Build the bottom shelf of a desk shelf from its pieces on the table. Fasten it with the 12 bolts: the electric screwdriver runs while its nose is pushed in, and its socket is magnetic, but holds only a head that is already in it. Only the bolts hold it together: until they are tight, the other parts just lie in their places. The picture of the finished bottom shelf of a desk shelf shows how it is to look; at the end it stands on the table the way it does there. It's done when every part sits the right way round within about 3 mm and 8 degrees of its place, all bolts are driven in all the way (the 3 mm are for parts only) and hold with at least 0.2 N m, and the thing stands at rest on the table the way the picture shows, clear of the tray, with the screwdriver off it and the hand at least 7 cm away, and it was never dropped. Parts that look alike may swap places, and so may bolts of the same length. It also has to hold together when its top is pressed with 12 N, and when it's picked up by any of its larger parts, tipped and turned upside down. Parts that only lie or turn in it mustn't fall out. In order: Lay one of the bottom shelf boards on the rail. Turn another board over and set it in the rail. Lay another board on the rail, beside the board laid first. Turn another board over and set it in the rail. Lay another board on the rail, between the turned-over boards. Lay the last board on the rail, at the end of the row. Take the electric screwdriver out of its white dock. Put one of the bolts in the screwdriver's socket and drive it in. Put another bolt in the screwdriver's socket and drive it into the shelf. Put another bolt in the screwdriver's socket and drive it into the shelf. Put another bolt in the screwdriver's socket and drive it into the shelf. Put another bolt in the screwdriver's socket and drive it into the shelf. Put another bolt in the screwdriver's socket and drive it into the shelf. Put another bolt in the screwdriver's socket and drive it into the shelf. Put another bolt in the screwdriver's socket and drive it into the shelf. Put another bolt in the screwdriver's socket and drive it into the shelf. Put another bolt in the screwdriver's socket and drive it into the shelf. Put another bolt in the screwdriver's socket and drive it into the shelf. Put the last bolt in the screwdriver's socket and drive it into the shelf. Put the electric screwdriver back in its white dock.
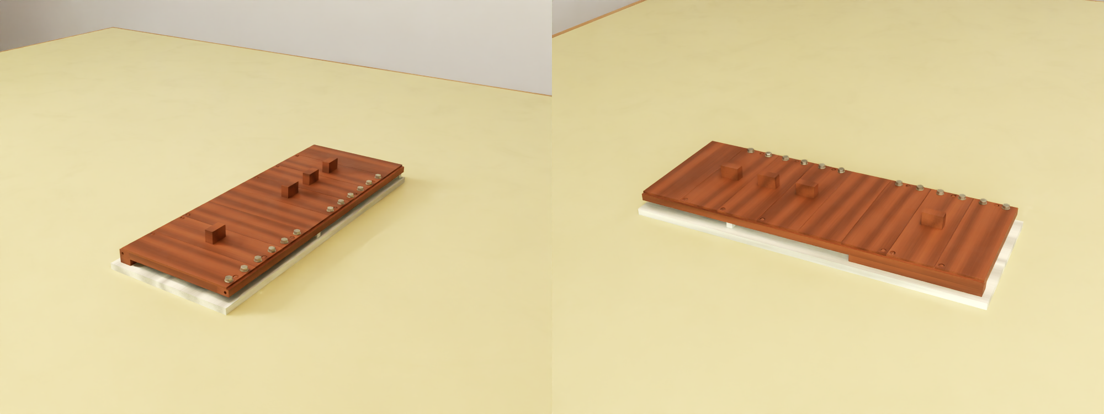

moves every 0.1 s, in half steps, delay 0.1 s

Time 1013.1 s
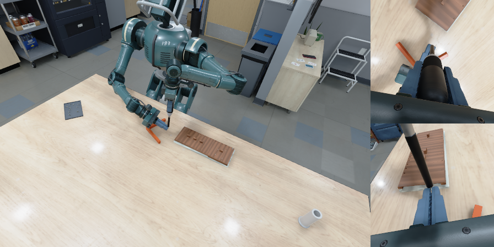C546 R497699433586541469466500406002e412683515 L498663434497600499493499400033e572627442

L500500500500474500500
L500502500500474500500
L500502500500474500500e502494500
Re500500502 L500500500500474500500
L500500500500474500500e500494500
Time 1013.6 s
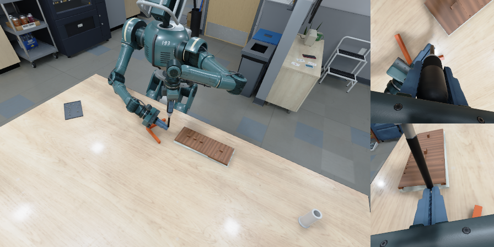C546 R497698433586541469466500406002e412682516 L498663434496600499518500402033e573627442

Re496508500 L500500500500476500500
L500498500500480500500e502492502
L500502500500486500500
L500498500500496500500
hold
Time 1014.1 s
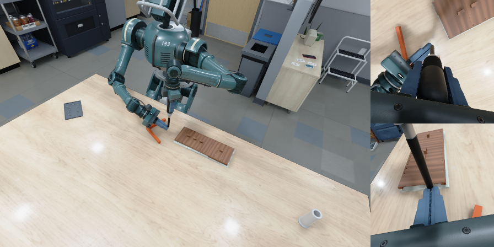C546 R497699433586541469466500406001e412683515 L498664434497600499535500406033e573626442

hold
hold
L500500500
hold
hold
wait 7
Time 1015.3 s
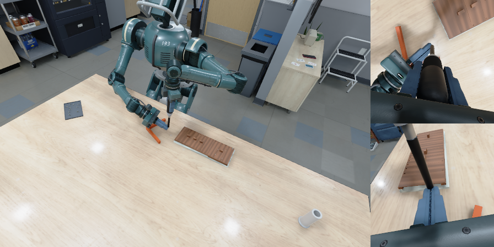C546 R497699433586541469466500406001e412683515 L498664434497600499534500406033e573626442

hold
hold
hold
hold
hold
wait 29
